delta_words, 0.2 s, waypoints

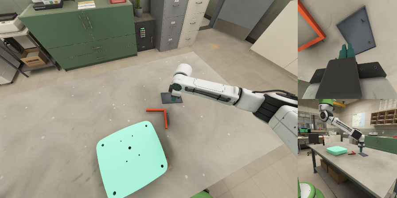R 166 568 384, 0 100 0, 27 0 96, 6. Base. Head -20 56. Camera 1385, 0 83 56, 100 0 0

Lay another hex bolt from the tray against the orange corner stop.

R left 3 up 6 near 12 cw 18 close 6 B500500500
